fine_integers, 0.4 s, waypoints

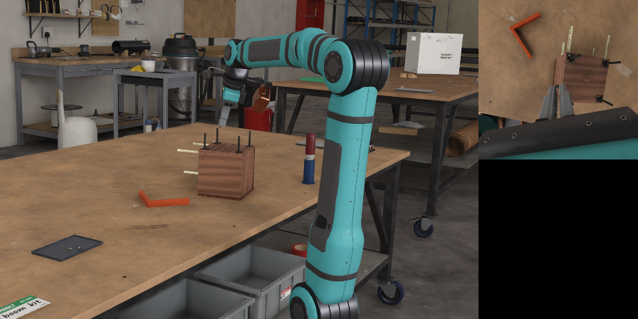R 551 -278 257, 33 -10 -94, 53 -81 27, 6. Base. Camera -501 1337 555, 51 -83 -21, -85 -53 3
55090,-27797,25706,27791,8768,4226,613,0,0,0

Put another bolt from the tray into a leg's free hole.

52901,-45139,21796,30660,4931,6393,0,-1,18,1
